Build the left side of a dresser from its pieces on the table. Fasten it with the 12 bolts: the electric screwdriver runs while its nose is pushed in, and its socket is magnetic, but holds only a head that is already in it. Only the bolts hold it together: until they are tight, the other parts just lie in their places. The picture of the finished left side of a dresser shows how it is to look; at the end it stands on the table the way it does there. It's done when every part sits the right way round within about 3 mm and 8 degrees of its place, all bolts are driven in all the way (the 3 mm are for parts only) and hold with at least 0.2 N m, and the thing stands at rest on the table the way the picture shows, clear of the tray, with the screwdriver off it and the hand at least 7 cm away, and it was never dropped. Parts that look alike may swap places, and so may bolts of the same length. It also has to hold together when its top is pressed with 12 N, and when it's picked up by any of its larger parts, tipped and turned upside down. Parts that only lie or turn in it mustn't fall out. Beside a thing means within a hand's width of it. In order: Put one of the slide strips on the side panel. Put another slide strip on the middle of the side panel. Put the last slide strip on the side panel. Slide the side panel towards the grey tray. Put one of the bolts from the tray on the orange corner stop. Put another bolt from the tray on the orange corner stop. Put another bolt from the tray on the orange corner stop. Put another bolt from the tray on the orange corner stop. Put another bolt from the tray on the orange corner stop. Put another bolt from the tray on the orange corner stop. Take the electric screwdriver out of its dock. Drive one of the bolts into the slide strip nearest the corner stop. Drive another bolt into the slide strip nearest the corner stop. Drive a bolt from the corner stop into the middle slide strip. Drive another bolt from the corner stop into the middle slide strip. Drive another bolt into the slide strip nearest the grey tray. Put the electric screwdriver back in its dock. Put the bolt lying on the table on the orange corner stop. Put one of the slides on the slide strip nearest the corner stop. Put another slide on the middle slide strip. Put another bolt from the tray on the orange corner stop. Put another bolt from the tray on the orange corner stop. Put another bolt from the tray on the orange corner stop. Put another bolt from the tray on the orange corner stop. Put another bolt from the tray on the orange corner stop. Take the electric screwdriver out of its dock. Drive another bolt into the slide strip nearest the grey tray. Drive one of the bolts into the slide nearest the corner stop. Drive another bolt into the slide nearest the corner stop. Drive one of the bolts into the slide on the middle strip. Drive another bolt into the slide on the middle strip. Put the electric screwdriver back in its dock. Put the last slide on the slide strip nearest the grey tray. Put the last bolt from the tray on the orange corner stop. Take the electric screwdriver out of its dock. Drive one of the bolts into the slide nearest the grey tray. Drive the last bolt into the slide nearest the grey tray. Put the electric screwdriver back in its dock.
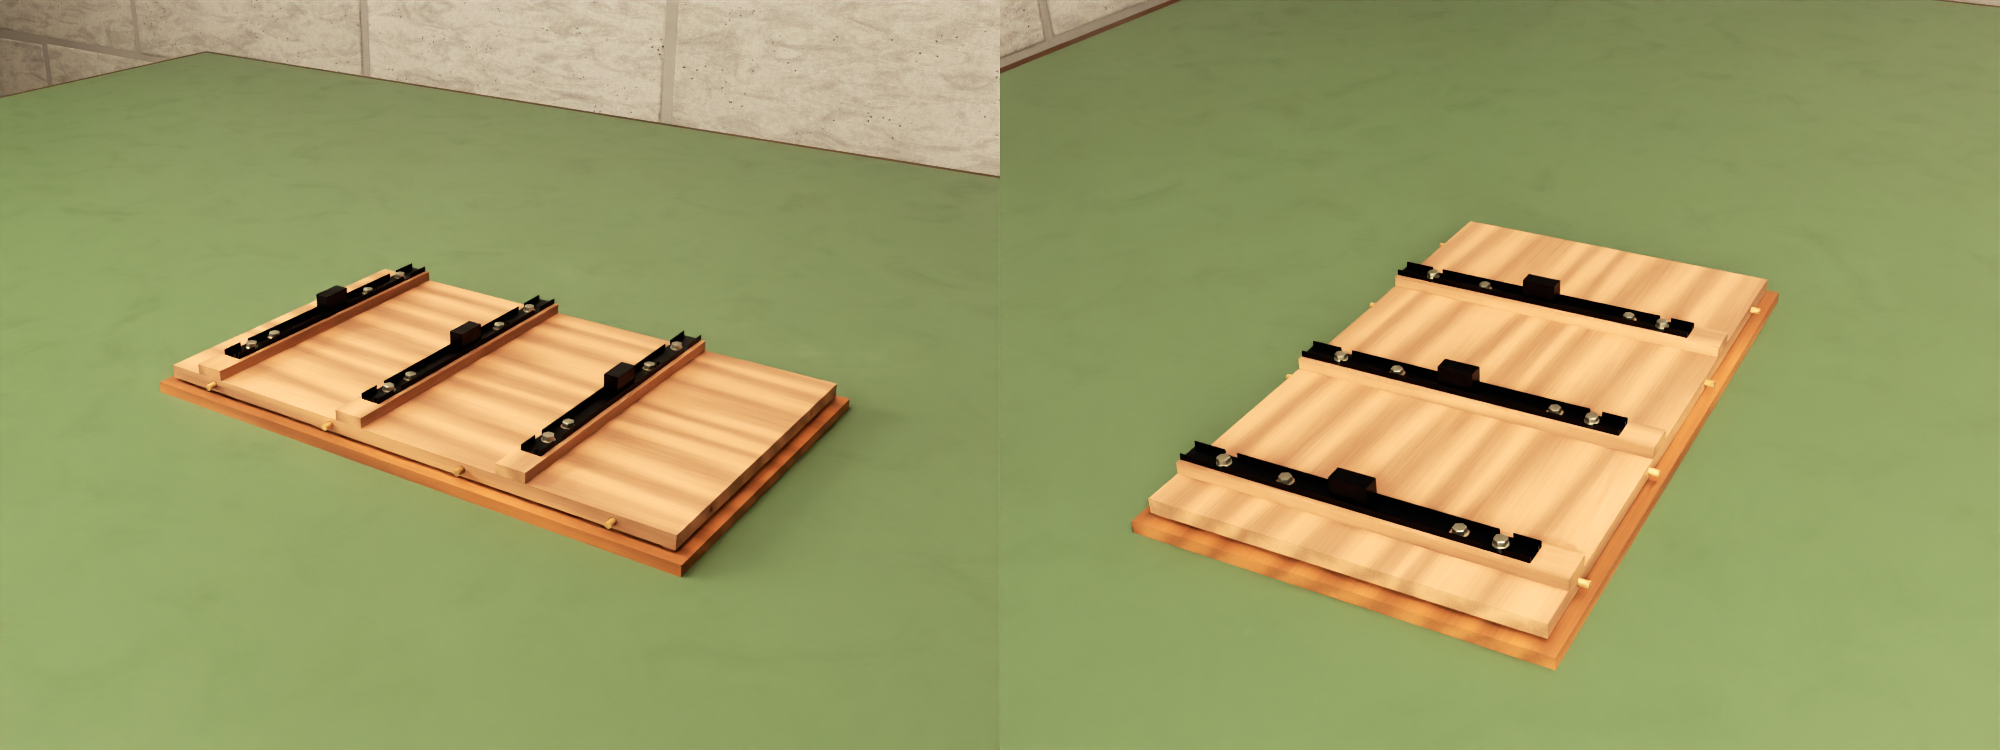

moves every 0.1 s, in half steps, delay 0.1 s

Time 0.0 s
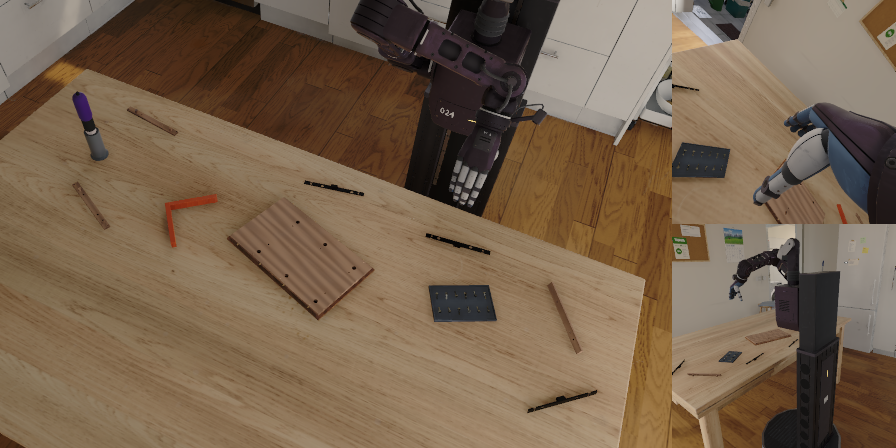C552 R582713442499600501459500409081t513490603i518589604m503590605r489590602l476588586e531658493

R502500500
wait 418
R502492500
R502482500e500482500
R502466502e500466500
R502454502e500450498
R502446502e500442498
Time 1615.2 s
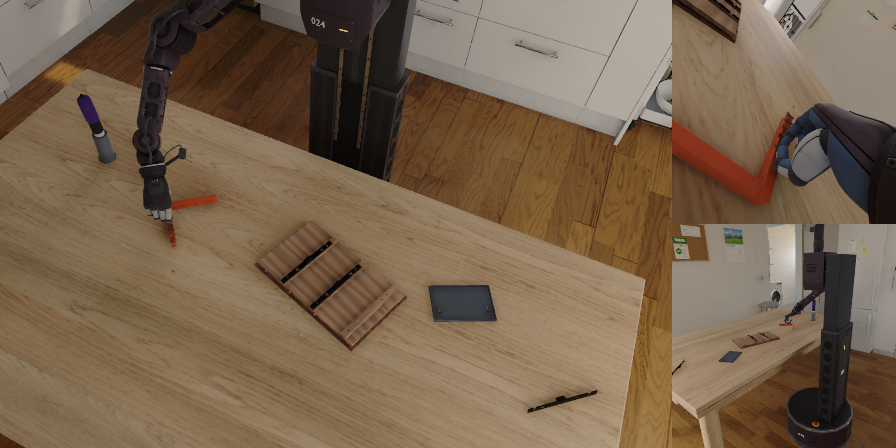C552 R414800481503599485527485405000t515534590i516544591m506538553r492536548l482535543e417716555

hold
hold
Rt500502500i501496498m500500501
Rt500501500i500498499
Rt500499500i500501500m500500499
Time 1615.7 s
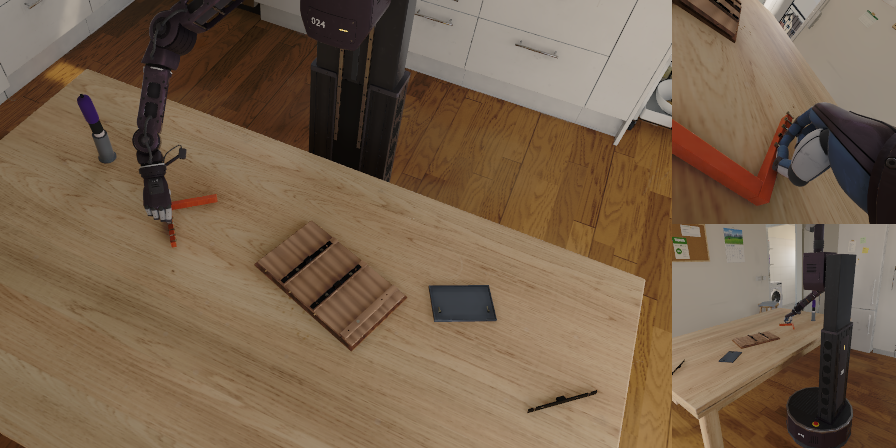C552 R414800481503599485527485405000t515534590i516545591m506538554r492536549l482534544e417716555

Rt500497500i500503500m500500499
Rt500496500i500504500
hold
hold
Rt500497501
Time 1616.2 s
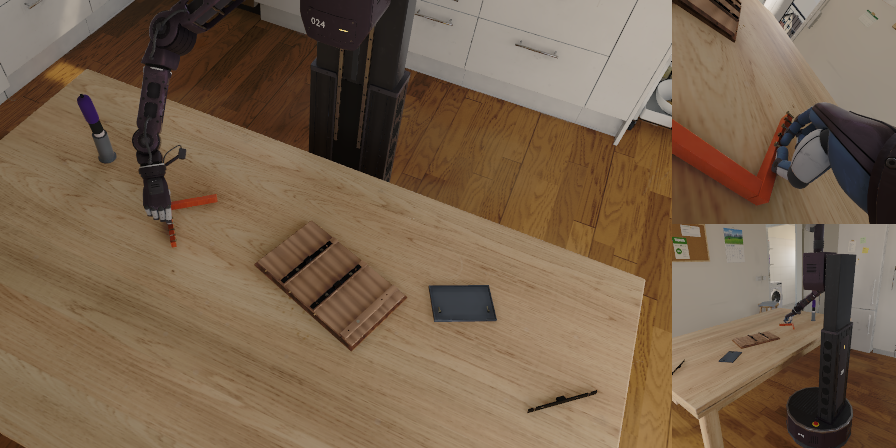C552 R413800481503599485527485405000t515532589i516548591m506538554r492536549l482534544e417716555

Rt500497501
Rt500497501
Rt500497502
R502494500
R500486500t500497502
R494478500
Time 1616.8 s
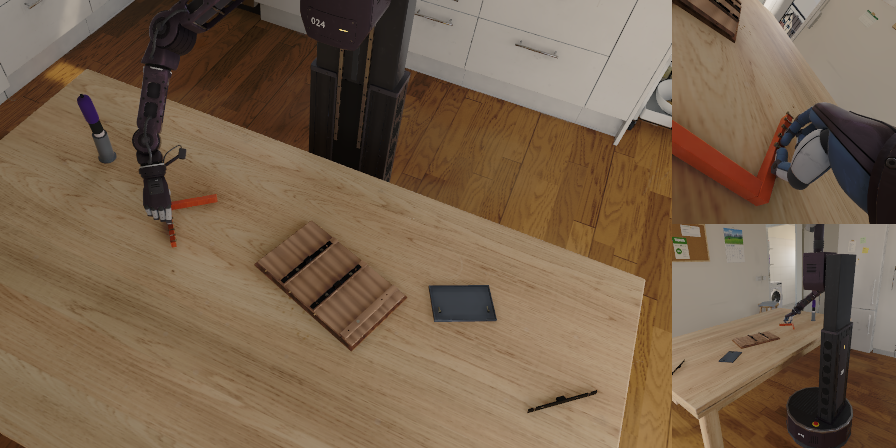C552 R413800481503599485527485405001t515530590i516549591m506538554r492536549l482534544e417715555

R488474499t500501500m500499503r500499502l500500501
R486474501i499501500m500500505r500499504
R486478501t500501499r500500503l501498503
R492486501m499500505r500501503l501498503
Rm500499503r500500502l500499502
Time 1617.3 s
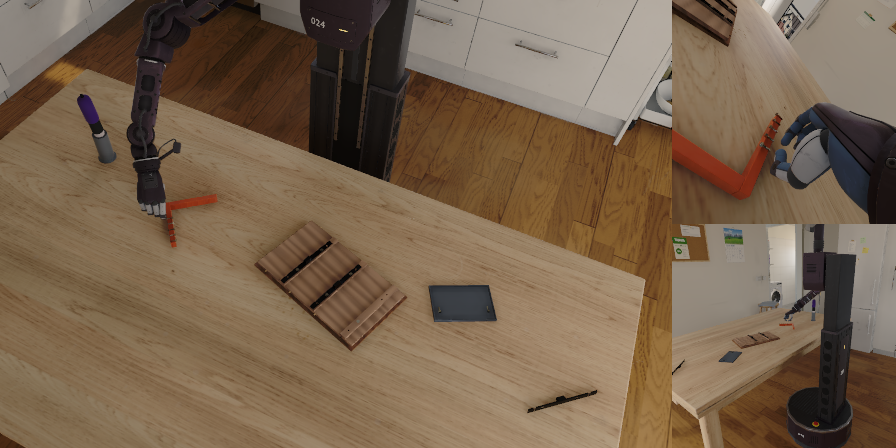C552 R410795481503599485527485405001t515530591i515549591m506537558r492535552l482534545e414711556

Rm500499503l500500501
Rm500500502l500500501
Rr500500501
Rl500500501
Rr500499501l500500502
hold
Rr500499501
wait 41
R500494500
R500486498
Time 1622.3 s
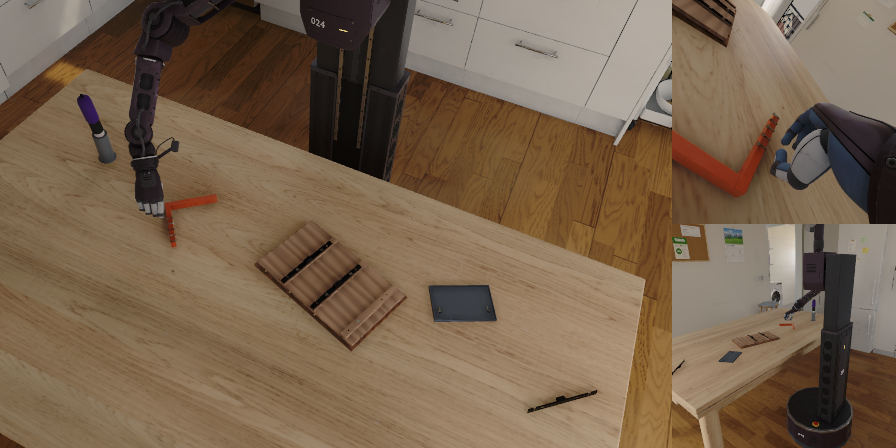C552 R410794481503599485527485405001t515529590i515550591m505537562r492534555l482533550e414711556

R500476498
R504470498
R504466500
R504468502
R502476502
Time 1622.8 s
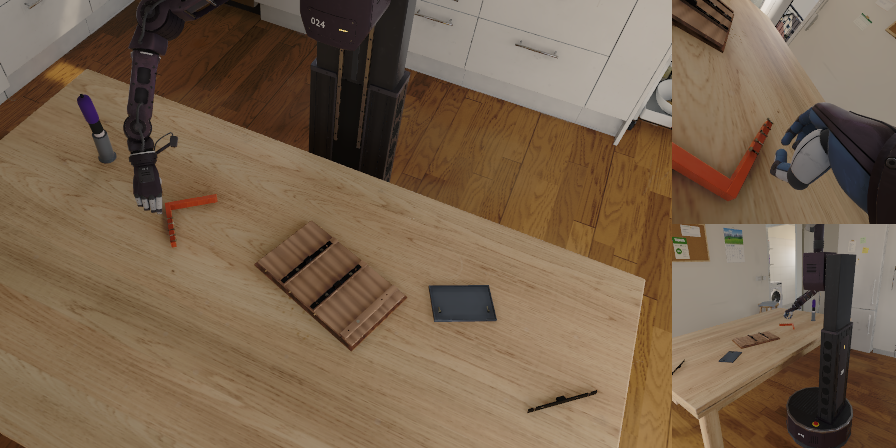C552 R410789481503599485527485405001t515529590i515550591m505537562r492534555l482533550e411706558

hold
hold
hold
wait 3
B501502501
B502509506
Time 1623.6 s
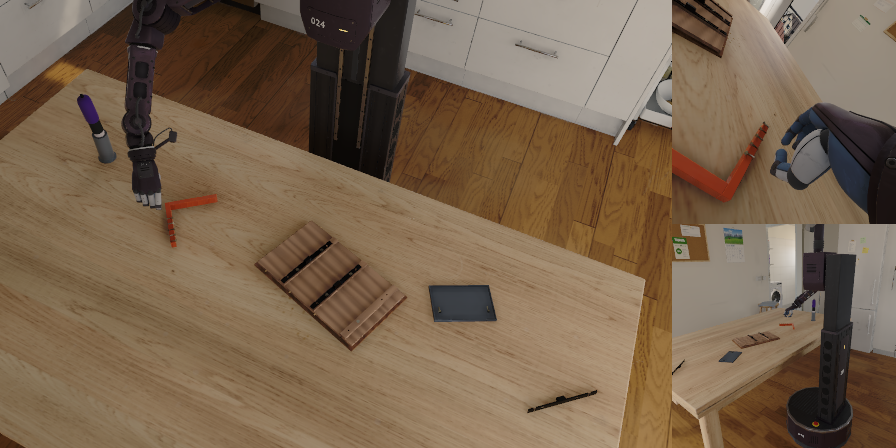C552 R410786481503599485527485405001t515529590i515550591m505537562r492534555l482533550e409704558

B504519513
B506530520
B508539526
B509548532
B510555536
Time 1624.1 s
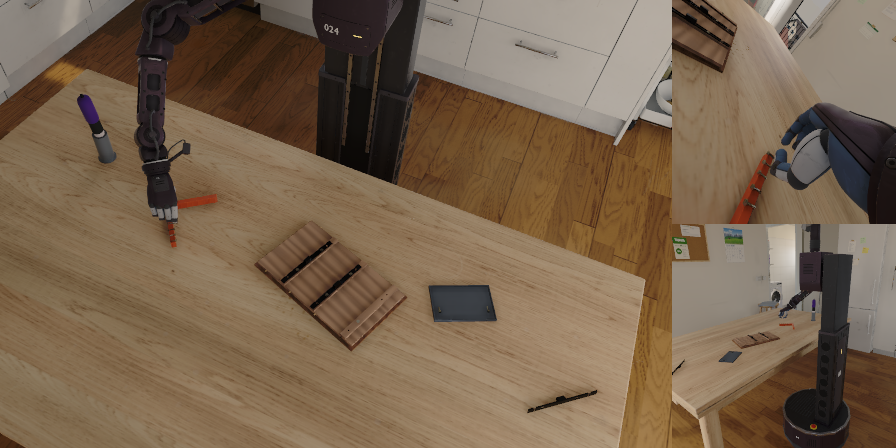C552 R424786469504599485532485407001t515529590i515550591m505537562r492534555l482533550e419703545

B511561540
B512565543
B513569546
B513571547
B513569547
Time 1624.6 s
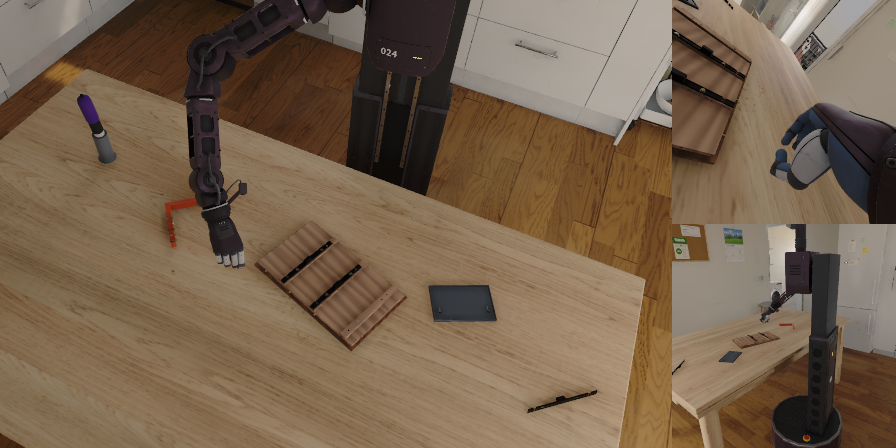C552 R467786438506599486546485412001t515529590i515550591m505537562r492534555l482533550e451703513

B512568546
B512564543
B511560539
B510552535
B509546531
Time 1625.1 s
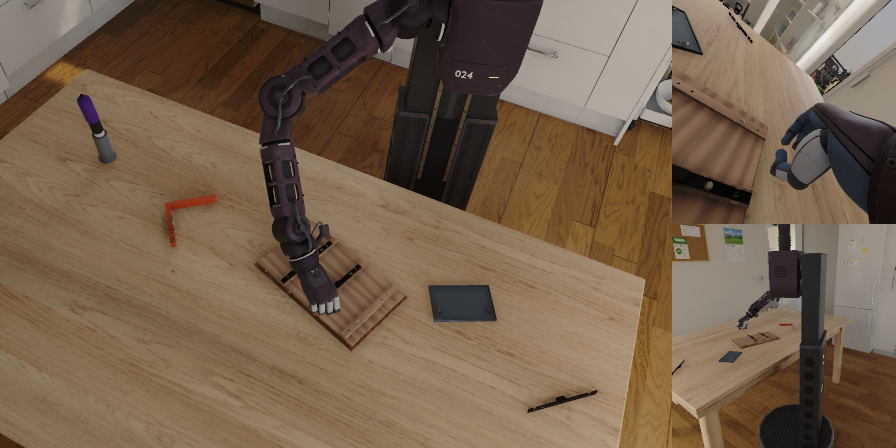C552 R517786412508599487559485421001t515529590i515550591m505537562r492534555l482533550e489704484

B507537524
B505527517
B504516511
hold
hold
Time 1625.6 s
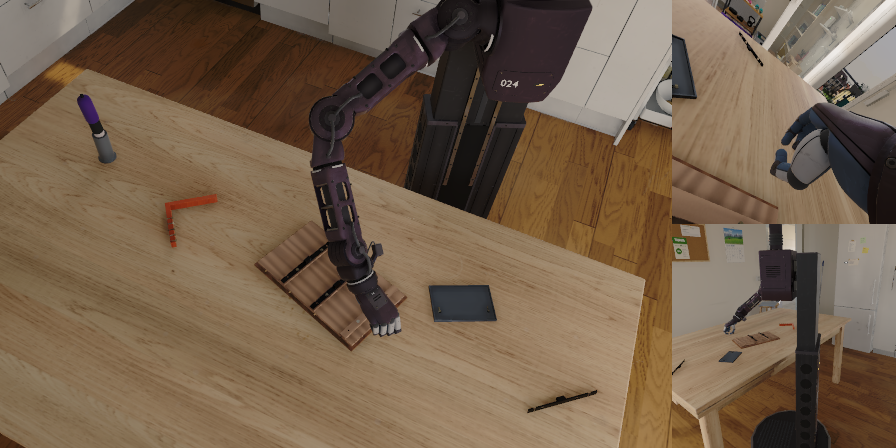C552 R545786402509599488565485426001t515529590i515550591m505537562r492534555l482533550e511704471

hold
hold
hold
hold
hold
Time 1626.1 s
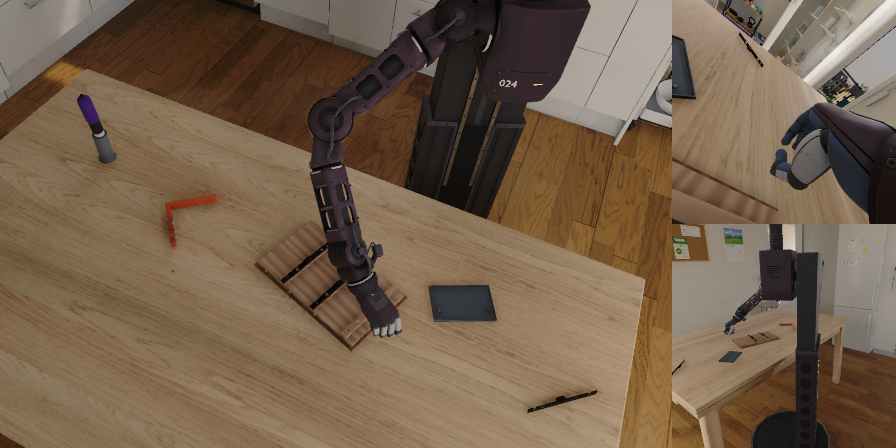C552 R545786402509599488565485426001t515529590i515550591m505537562r492534555l482533550e511704471

hold
hold
hold
hold
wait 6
R516500505500494500500
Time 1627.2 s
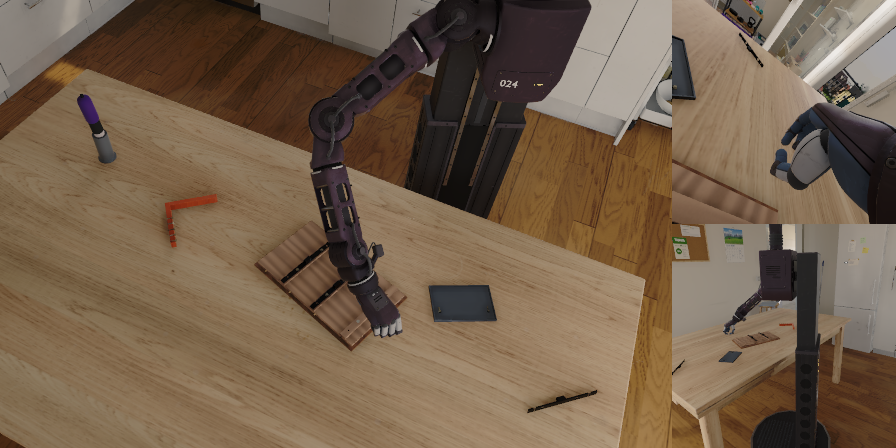C552 R545786402509599488565485426001t515529590i515550591m505537562r492534555l482533550e511704471

R535502513500486500500
R564504523500474500500
R586502529500466500500
R602504534500458502500
R604504536502456502500
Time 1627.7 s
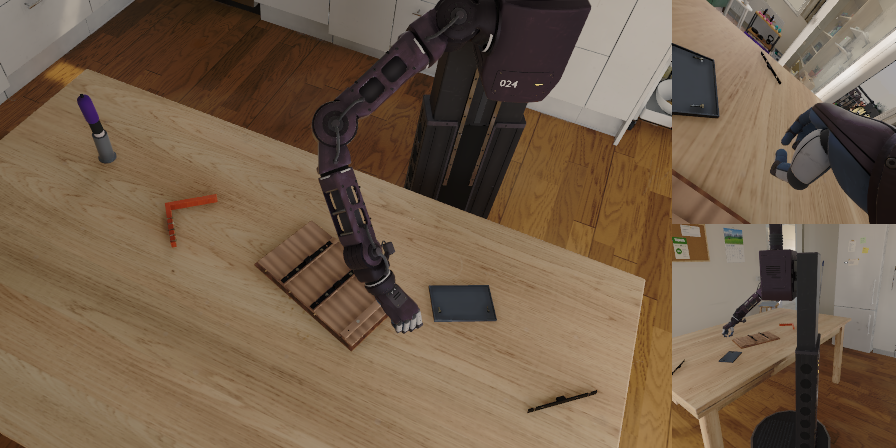C552 R557787406511599489578485439001t515529590i515550591m505537562r492534555l482533550e513704469

R606506536502454500500
R608506534502454500500
R608506532500454500500
R606502532500456500500
R604504536500456500500
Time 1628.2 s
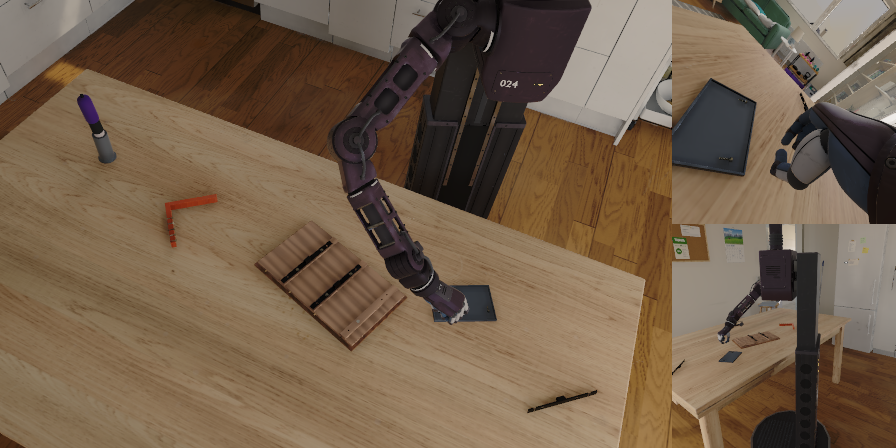C552 R583789414513599495595486472001t515529590i515550591m505537562r492534555l482533550e522706460

R602504536500456502500
R594506533500460502500
R586506531502464500500
R564518525502474500500
R537536515500486500500
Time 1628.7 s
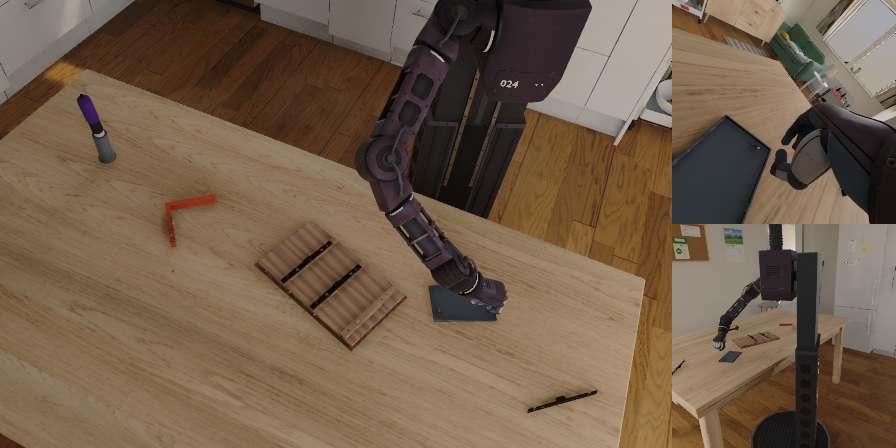C552 R605790422514599500599486505001t515529590i515550592m505537562r492534555l482533550e536709451

R516546505
R506542502500498500500
R502526502
R502512502
hold
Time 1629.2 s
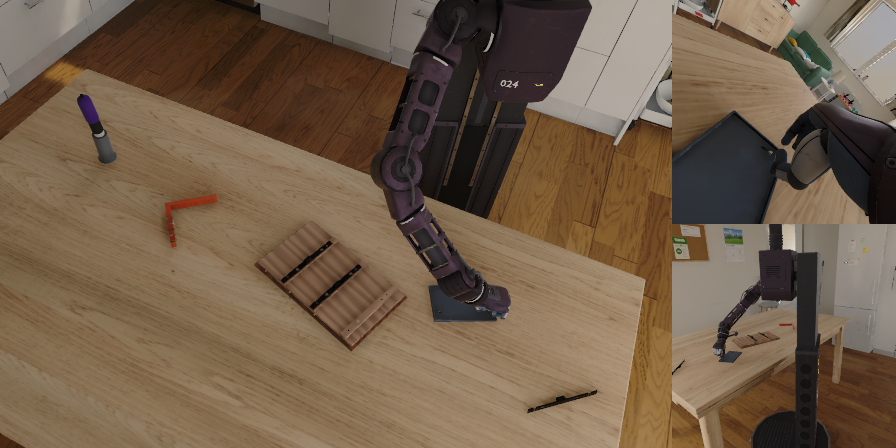C552 R608799423514599501599486509001t515529590i515550591m505537562r492534555l482533550e544716452

hold
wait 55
R502506504500504500500
R501514508500506500500
R501520512500506500500
R503518512498506500500
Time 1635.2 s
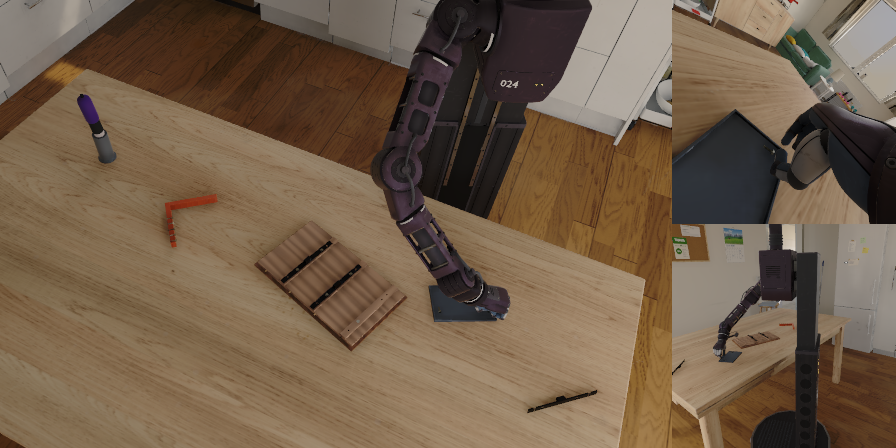C552 R608800423514599500599486507001t515529590i515550591m505537562r492534555l482533550e544717453

R503516508
R502510504
R500506502
hold
hold
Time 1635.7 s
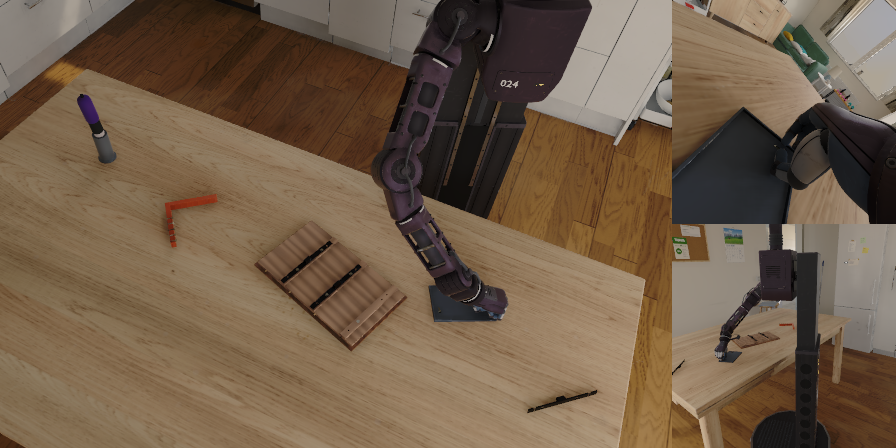C552 R608804425514599499599486505001t515529590i515550592m505537562r492534555l482533550e545719455

R502500500
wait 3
Rt500502500i500498500
Rt500501500m500500499r500500499l500500499
Rm500500498l500500498
Rt500501500i500499499r500500498
Ri500499499m500500498l501501498
R498500502500500504500
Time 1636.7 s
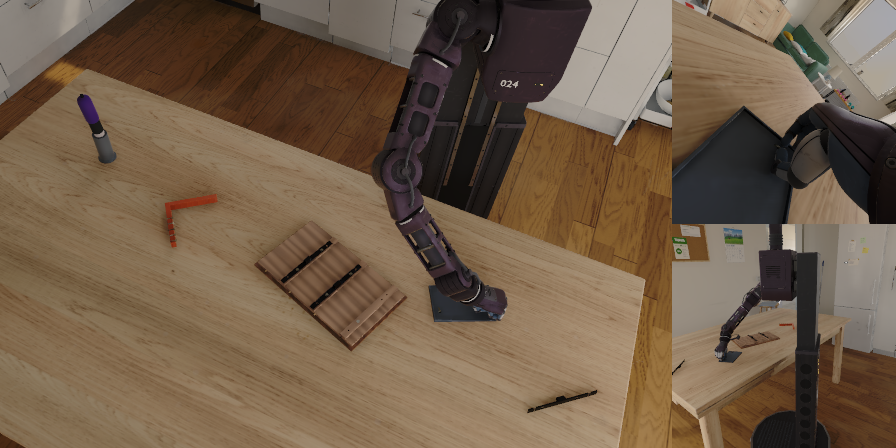C552 R608804425514599499599486505000t515531590i515548591m505537560r492534554l482533549e545719455

R494500500500500506500r500500499
R492500499499500508500
R494500500499500508500
R494500500499500508500i500500501m500500503r500500502l500499502
R494502500499500508500
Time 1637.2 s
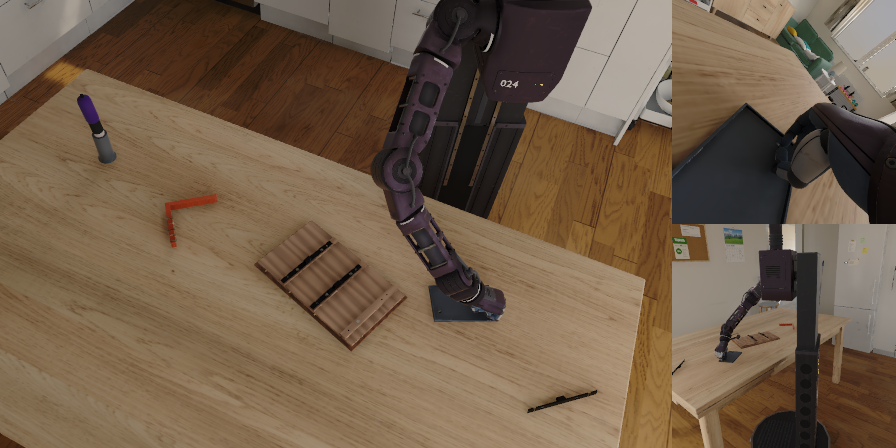C552 R607804425509600499599491505000t515531590i516548591m505537559r492534553l483534547e545718454

R492502499499500510500m500500502
R492500497499500510500m500500501r500500501l500500501
R492500499499500508500
R494500500501500508500
R496500500
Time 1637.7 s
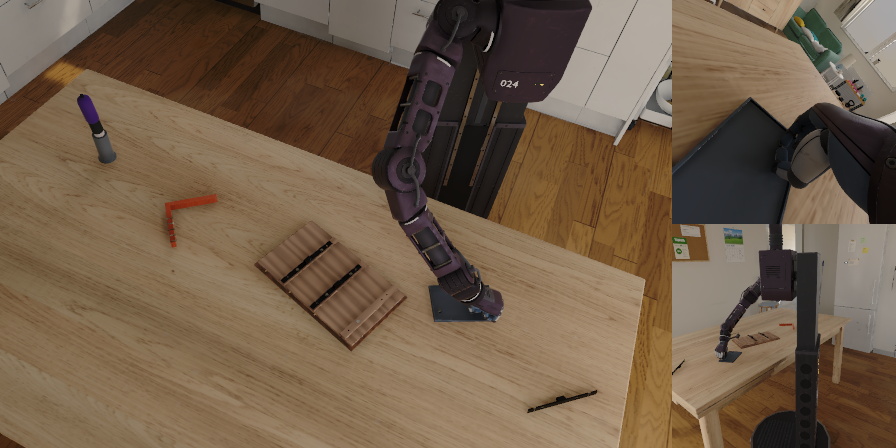C552 R604804424502600498600498505000t515531590i516548592m505536562r492534555l482533550e545715451

R500500500500500504500
hold
hold
hold
hold
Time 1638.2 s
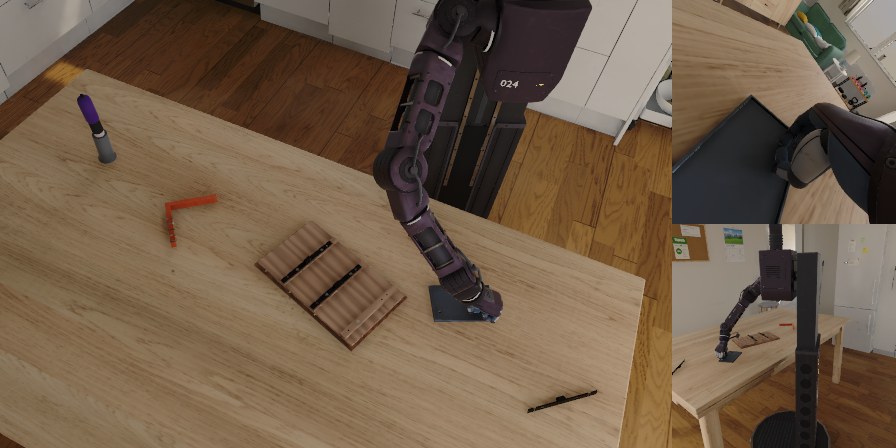C552 R604804424500600499600501505000t515531590i516548592m505536562r492534555l482533550e546714450

hold
R502502502
Rt500500501
Ri499501501
R500502502i499501501
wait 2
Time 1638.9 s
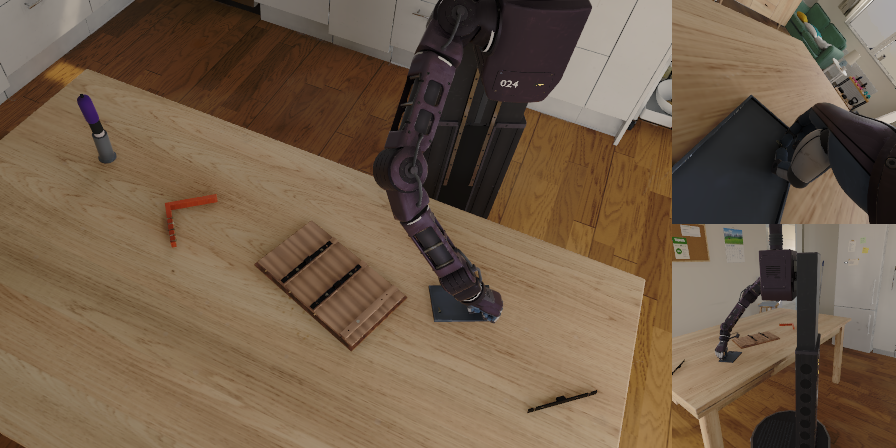C552 R604804424500600499600500505000t515531591i515548591m506536562r492534555l482533550e546714450

Rt499499500
hold
hold
hold
Ri499501501
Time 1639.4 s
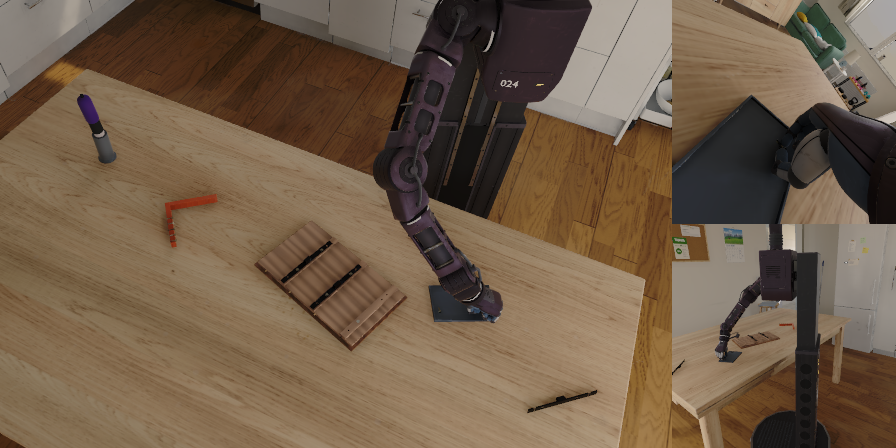C552 R604804424500600499600500505000t514531591i515548591m506536562r492534555l482533550e546714450

hold
Rt500505500i500496501
Rt501505500
Rt500502500i500498500
Rt501501498i500499498
Rt501503497i501497497m500500498r500500498l500500499
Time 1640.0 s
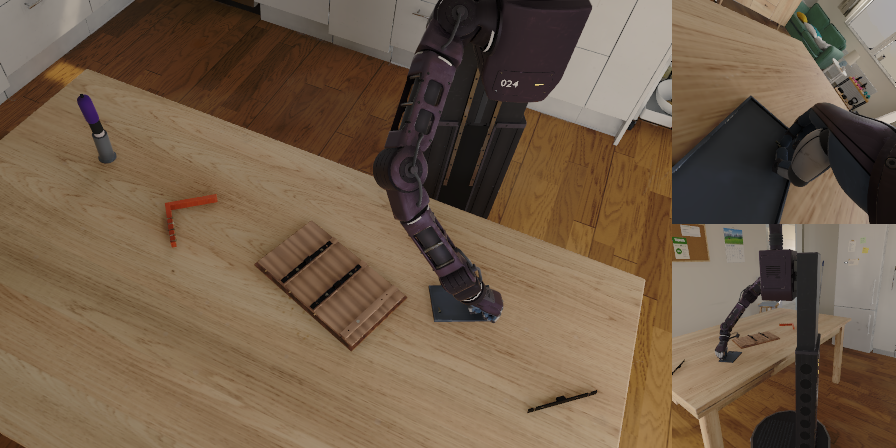C552 R604804424500600499600500505000t514532591i515546592m506536562r492534555l482533550e546714450

Rm500500497l500500498
R502500500t501504498i501496499r500500497
Rm500500497l500500498
Rm500500497r500500498l500500498
Rr500500498
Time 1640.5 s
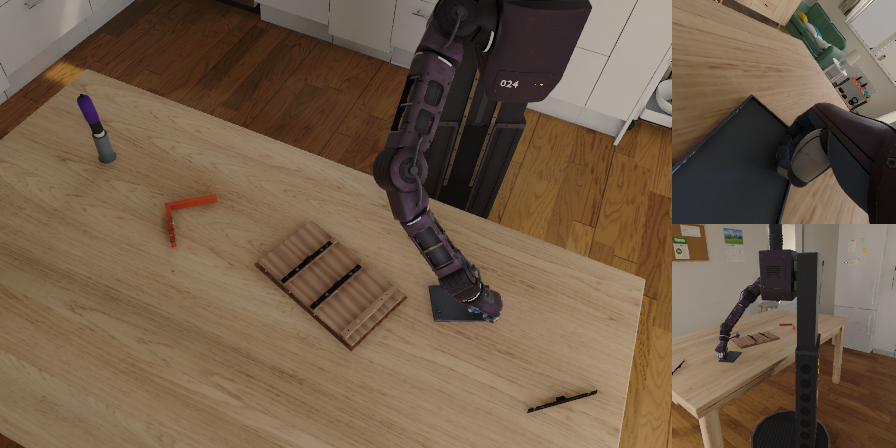C552 R604805424500600499600500505000t515534589i516545591m506536559r492534552l482533548e546714450

Rt500504498i500496498m500500498l501501498
Rt500505498m500500498r499500498
Rm500500498l500501498
R502498502t501505498m500500498r500501498
R500494502m500501498r500501498
